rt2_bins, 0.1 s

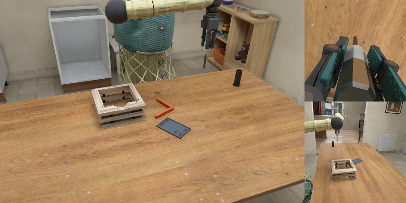R 650 31 330, -1 1 -100, 99 -12 -2, 31. Base. Camera 1705 -862 816, -74 39 -54, 46 89 1

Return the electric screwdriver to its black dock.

0 126 147 128 128 128 132 252 128 128 128
